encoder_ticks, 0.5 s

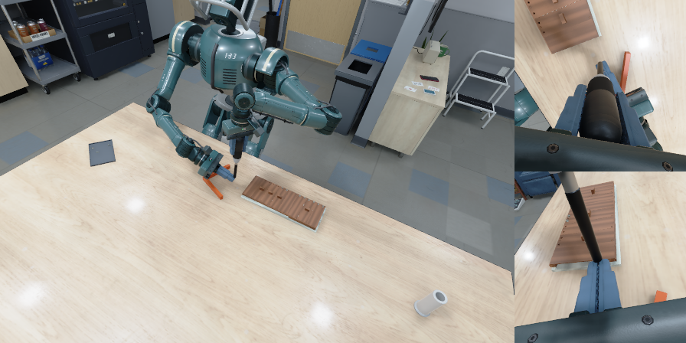R joints 49 -1 -72 71 -83 42 -58, 392 253 825, -16 90 -40, 98 18 0, 1. L joints 79 64 -63 119 -85 105 -66, 385 270 977, 3 -4 -100, 86 -51 4, 33. Torso joints 338. Base. Camera 1007 639 1612, -64 -29 -71, -49 87 9
2606,2031,1230,2861,1101,2528,1384,1,2949,2779,1334,3408,1078,3241,1300,33,338,0,0,2048

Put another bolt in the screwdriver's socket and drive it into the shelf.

2605,2032,1230,2861,1102,2528,1384,0,2950,2779,1334,3409,1078,3242,1301,0,338,0,0,2048
